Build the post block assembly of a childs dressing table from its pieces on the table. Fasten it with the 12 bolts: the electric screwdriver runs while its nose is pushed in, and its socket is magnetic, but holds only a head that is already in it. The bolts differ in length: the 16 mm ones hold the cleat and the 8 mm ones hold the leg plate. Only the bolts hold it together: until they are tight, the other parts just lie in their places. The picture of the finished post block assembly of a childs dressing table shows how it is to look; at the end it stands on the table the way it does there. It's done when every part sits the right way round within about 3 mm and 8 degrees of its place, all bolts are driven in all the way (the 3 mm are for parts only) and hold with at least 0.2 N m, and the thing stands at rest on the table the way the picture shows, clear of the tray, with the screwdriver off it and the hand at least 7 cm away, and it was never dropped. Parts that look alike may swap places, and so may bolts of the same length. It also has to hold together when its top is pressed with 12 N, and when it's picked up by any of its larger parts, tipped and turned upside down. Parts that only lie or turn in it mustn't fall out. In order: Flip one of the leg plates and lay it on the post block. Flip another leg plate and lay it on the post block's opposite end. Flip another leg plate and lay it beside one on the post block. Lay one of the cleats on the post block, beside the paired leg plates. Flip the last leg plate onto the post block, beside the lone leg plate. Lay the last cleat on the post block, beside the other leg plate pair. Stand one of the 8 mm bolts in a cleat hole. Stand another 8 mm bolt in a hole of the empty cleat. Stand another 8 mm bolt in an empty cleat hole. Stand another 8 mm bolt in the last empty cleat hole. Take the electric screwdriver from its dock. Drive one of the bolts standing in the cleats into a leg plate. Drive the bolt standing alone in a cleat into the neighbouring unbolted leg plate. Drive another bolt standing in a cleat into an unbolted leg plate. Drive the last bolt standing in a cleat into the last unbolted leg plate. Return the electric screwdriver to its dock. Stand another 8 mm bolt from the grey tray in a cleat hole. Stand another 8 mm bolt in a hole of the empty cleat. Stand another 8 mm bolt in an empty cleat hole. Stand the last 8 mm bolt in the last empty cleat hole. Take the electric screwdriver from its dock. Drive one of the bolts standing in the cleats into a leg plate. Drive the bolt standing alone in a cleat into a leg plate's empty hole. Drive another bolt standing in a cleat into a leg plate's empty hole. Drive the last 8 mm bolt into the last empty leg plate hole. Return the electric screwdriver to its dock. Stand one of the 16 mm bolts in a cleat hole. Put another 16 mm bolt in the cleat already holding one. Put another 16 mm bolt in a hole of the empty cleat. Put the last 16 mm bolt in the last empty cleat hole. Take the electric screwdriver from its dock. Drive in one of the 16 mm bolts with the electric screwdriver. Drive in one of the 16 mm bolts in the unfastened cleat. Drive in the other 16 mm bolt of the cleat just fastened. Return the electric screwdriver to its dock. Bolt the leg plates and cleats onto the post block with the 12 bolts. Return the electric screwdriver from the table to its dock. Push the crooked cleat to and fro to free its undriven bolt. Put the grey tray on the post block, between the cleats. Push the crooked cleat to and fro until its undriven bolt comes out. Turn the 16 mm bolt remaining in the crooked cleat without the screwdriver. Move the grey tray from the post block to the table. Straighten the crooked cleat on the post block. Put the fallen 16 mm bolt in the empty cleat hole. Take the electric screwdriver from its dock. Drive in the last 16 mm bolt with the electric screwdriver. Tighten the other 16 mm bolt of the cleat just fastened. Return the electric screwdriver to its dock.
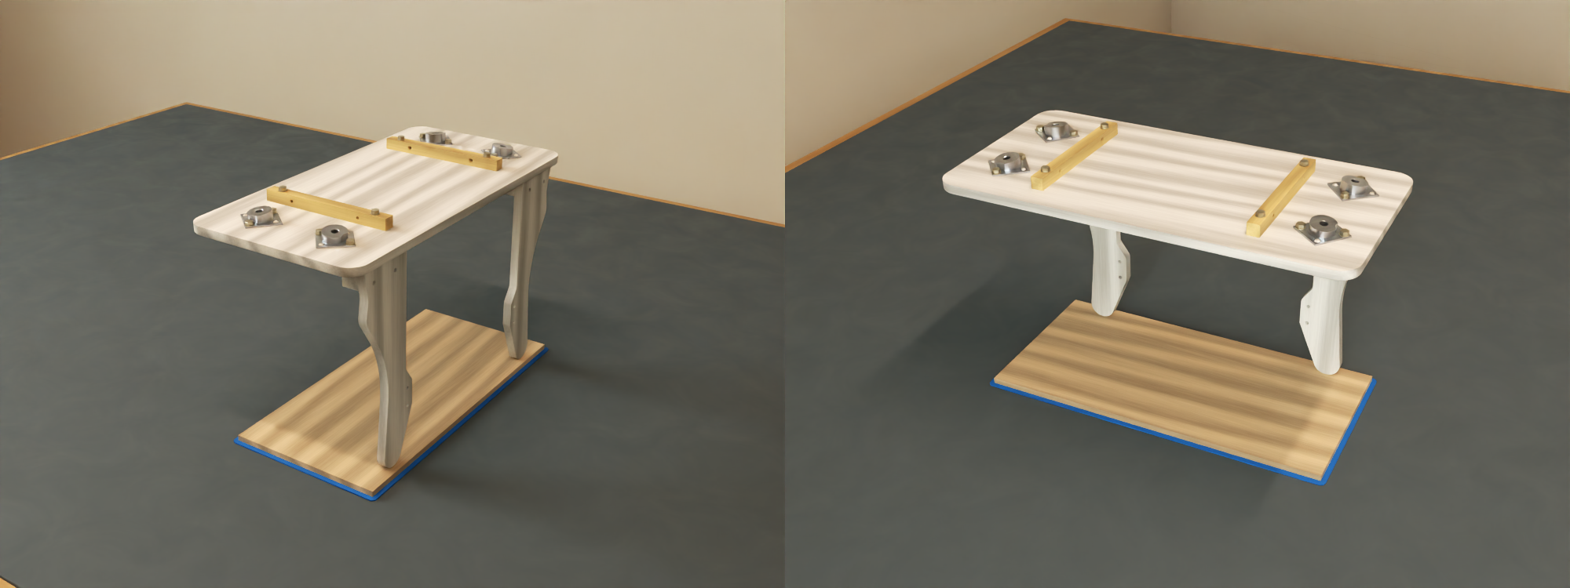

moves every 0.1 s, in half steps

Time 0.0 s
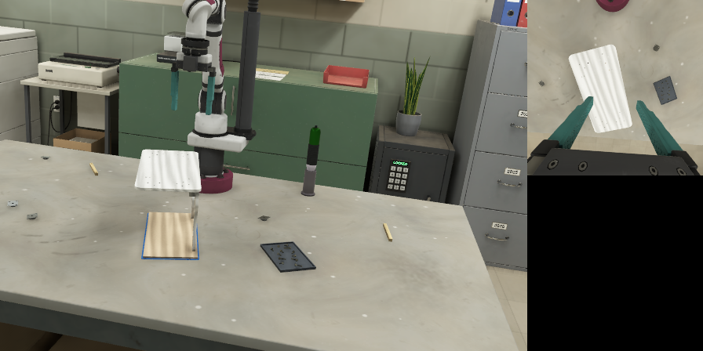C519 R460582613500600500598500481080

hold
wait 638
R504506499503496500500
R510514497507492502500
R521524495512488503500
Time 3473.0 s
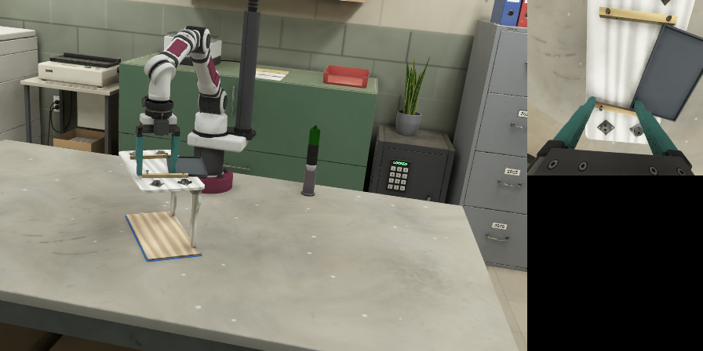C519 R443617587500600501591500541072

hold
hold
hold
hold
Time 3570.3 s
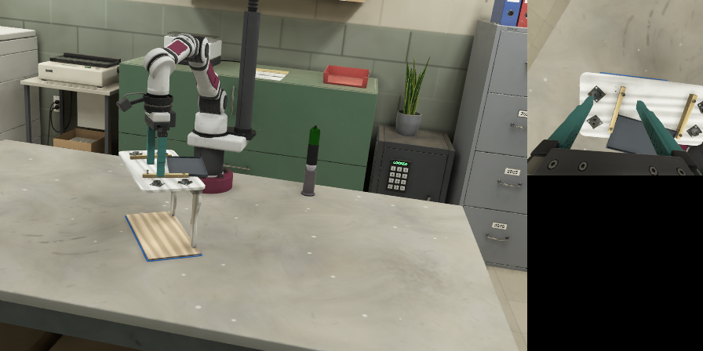C519 R443612579499600501457499590080

R499500471
R499504488
R499512496
R500518497
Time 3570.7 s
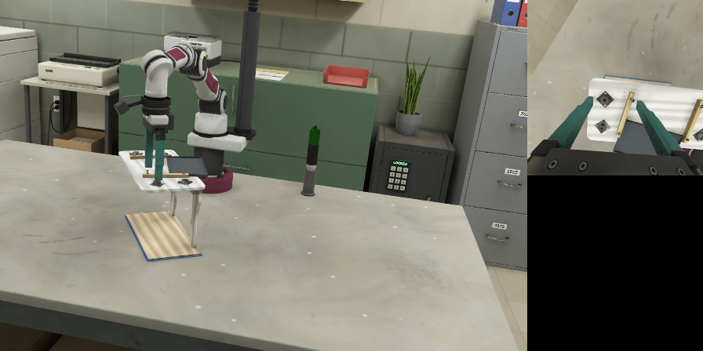C519 R443613576499600501457498590080

R502520499
R500516500
R499512498
R499508498
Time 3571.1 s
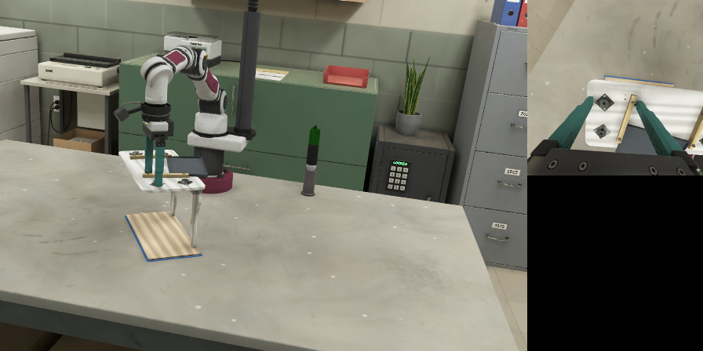C519 R443617575499600501457499590080

hold
hold
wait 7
R500502500
hold
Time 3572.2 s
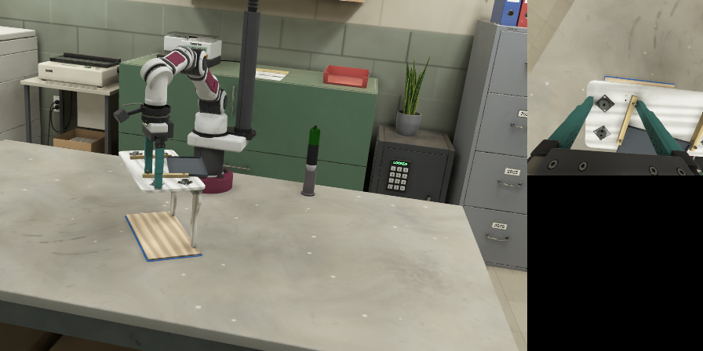C519 R443618575499600501457499590080

R500502500
hold
hold
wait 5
R499500498500500500492
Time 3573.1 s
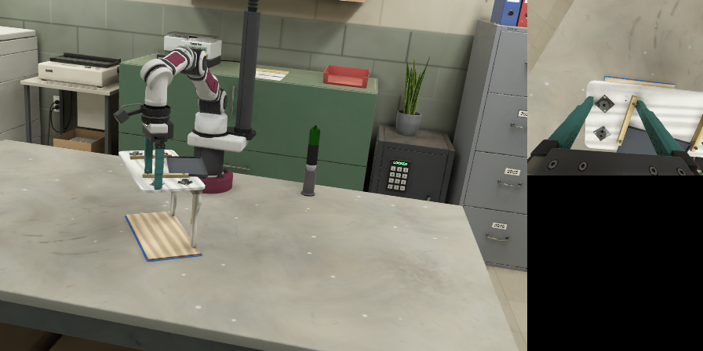C519 R443618575499600501457499590080

hold
R500498500500500500475
R502498499
hold
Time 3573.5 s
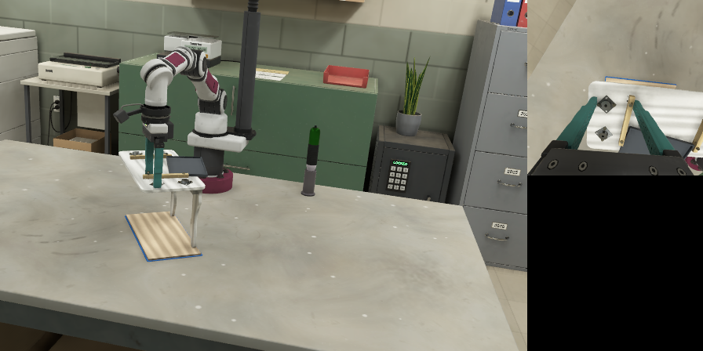C519 R443618575499600500458499591066

R500498503
R500498500
hold
R502498499
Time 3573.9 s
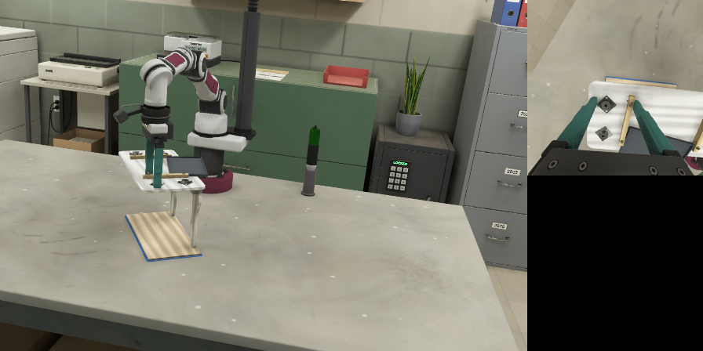C519 R443618574499600501458499591066

hold
hold
hold
hold
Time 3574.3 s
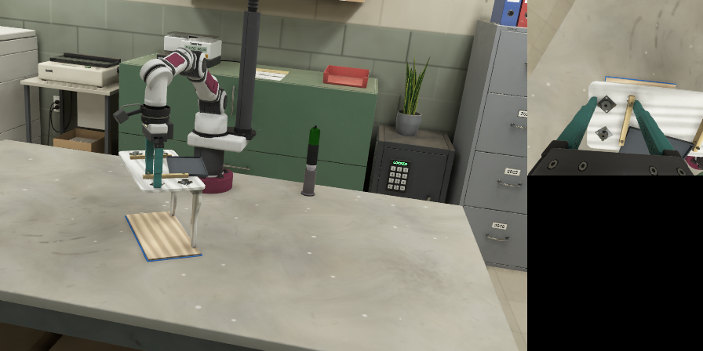C519 R443618574499600501458499591066

hold
hold
hold
hold
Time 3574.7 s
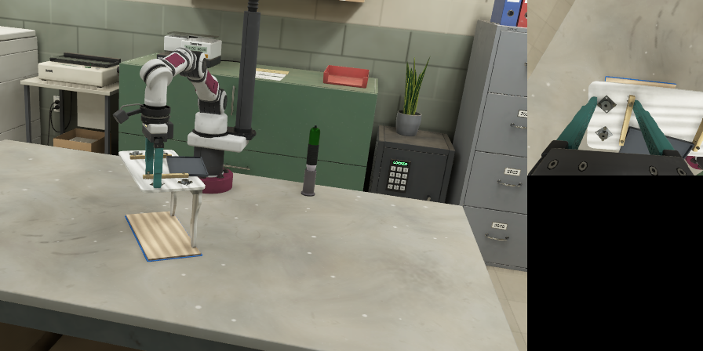C519 R443618574499600501458499591066

hold
hold
hold
R502498499500498500514
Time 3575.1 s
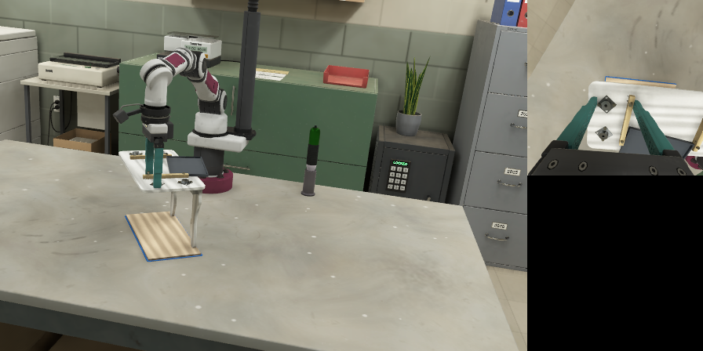C519 R443618574499600501458499591066

R502498499500498500510
hold
hold
R500498500
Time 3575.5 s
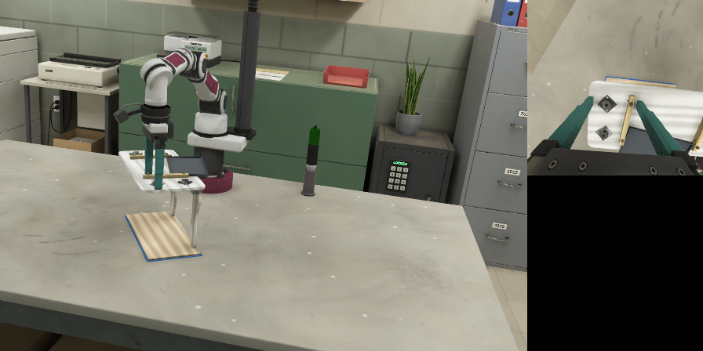C519 R444617574499600501458499591080

R500490500
R500482500
R500478500500500500506
R501478502500498500500
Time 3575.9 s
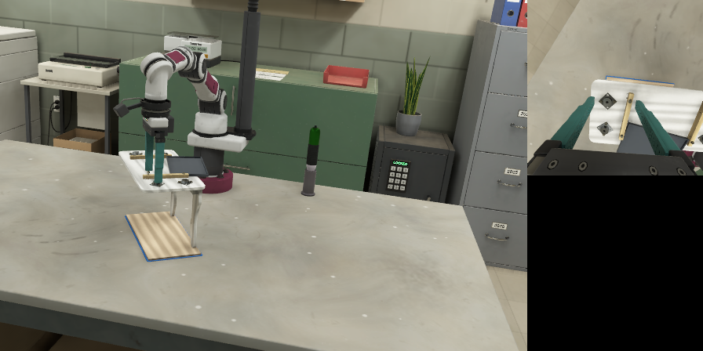C519 R444614574499600501458499591076

R497486510500492500500
R492496513500486500500
R494500509
R498500504
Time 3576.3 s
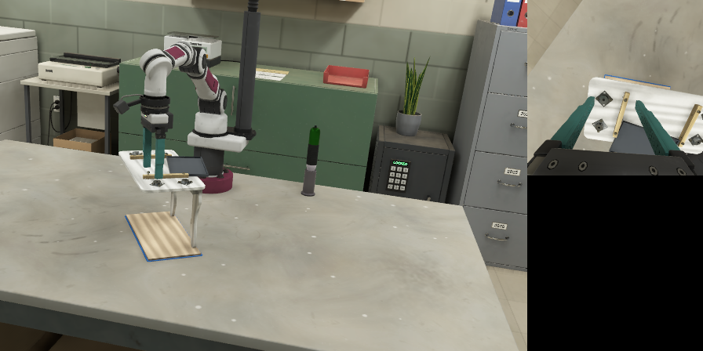C519 R443613576499600500452499588076

hold
R500500500501500502460
R500500500501500502460
R500500500500500500460
